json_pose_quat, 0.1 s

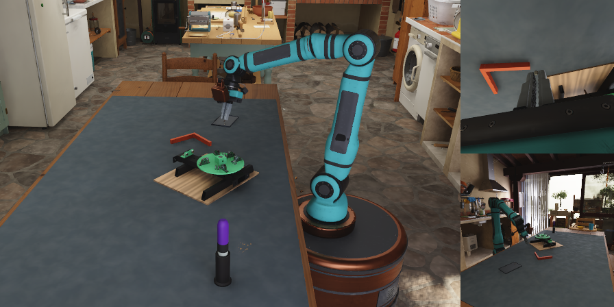R 526 -120 121, 18 35 -92, -84 54 4, 6. Base. Camera 379 1782 846, 6 -90 -43, -100 -7 1
{"arm": {"position": [0.526, -0.120, 0.121], "rotation": [0.163, -0.469, 0.861, 0.111], "gripper": 0.006}, "base": [0.000, 0.000, 0.000]}

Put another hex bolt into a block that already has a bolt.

{"arm": {"position": [0.517, -0.056, 0.132], "rotation": [0.108, -0.422, 0.897, 0.078], "gripper": 0.000}}
